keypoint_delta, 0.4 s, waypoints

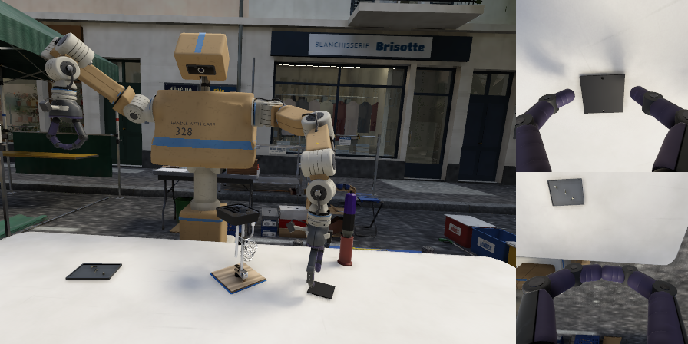R -574 71 790, 0 100 0, -100 0 1, 0, tips 0 -7 129, 0 6 129. L 168 371 656, 0 100 0, 41 0 91, 63, tips 0 40 141, 0 -39 142. Base. Camera 409, 1 14 99, 100 -4 0

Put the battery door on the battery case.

R500500500t500503499i500496498 L497530502503500497502499497t500499500i500500500
